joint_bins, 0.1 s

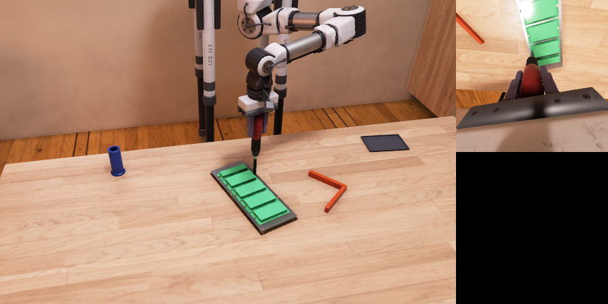R joints -45 102 91 116 80 84 92, 666 -102 192, -1 0 -100, 30 -95 0, 35. Torso joints 656. Base. Camera 1693 -405 894, -79 17 -59, 20 98 0

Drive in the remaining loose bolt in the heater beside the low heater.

128 128 128 129 128 128 127 0 128 128 128 128
